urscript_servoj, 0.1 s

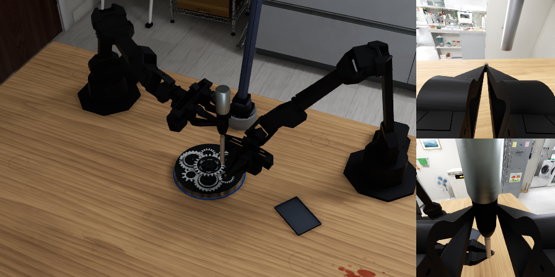R joints 51 26 60 65 35 113, 393 103 354, 13 97 -19, 99 -13 0, 29. L joints 66 13 120 -109 61 -44, 399 120 177, 98 -17 -12, -18 -98 0, 2. Camera 1323 502 1231, -66 -31 -68, -41 91 -1
servoj([0.8842, 0.4555, 1.0433, 1.1270, 0.6129, 1.9784]) # right
rq_move(141) # right
servoj([1.1525, 0.2265, 2.0968, -1.9096, 1.0590, -0.7713]) # left
rq_move(249) # left

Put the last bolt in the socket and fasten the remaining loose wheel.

rq_move(159) # right
servoj([1.1894, 0.2121, 2.0859, -1.8910, 1.0513, -0.7988]) # left
rq_move(255) # left
